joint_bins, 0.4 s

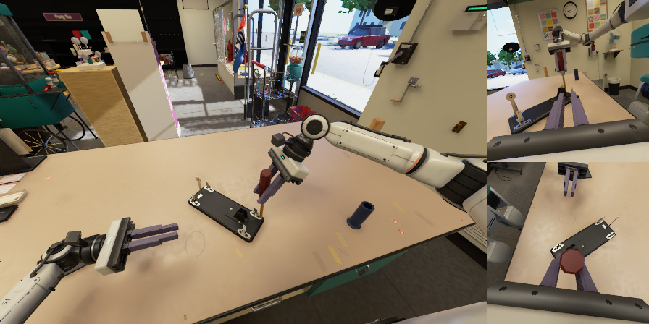R joints 69 54 -68 102 101 -76 -48, 461 -155 158, -1 50 -87, 100 2 0, 30. L joints 17 41 -29 81 -46 73 -99, 430 118 113, 2 -100 -5, -100 -2 0, 16. Torso joints 351. Base. Head -14 40. Camera 153 -21 570, 75 -19 -64, -25 -97 0

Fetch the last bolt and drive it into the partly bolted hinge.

128 128 128 127 128 128 127 0 128 128 128 128 128 128 128 32 128 128 128 128 128 128
